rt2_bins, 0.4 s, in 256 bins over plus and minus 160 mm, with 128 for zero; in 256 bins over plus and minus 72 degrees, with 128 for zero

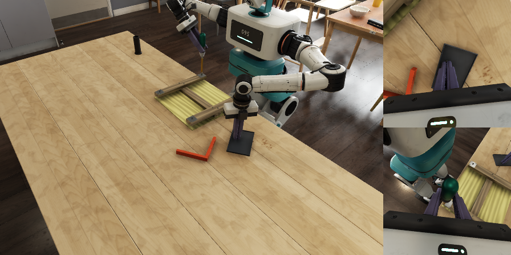R 258 -178 189, -28 56 -78, 90 44 0, 32. L 443 286 15, 1 0 -100, -88 47 -1, 2. Base. Camera 1138 889 839, -46 -61 -65, -80 60 -1

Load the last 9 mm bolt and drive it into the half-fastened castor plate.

0 128 128 128 128 128 128 255 128 128 128 128 128 128 255 128 128 128
